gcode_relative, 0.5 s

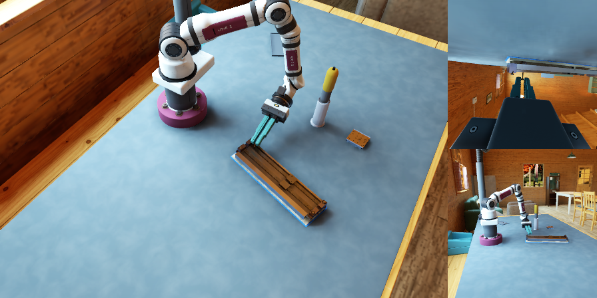R 301 -15 50, -1 -96 -29, 100 -2 2, 6. Camera 606 -670 946, -33 51 -80, 84 55 0

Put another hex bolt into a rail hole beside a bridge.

G91 G1 X1.0 Y0.4 Z-7.9 A0.0 B0.0 C0.0 S0.0
